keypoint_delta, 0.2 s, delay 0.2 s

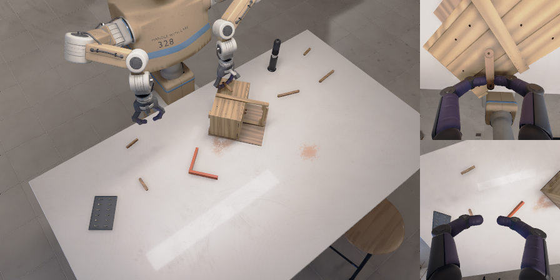R -235 1126 823, 1 100 0, 94 -1 34, 22, tips 0 -19 130, 0 19 131. L 74 1203 1085, 1 100 0, -75 1 -66, 7, tips 0 13 129, 0 -11 130. Base. Camera 2135, 0 84 55, 100 0 0

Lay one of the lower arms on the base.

R500500500504500501496500498i500500500 L500503501505499501494500492t500493497i500513492
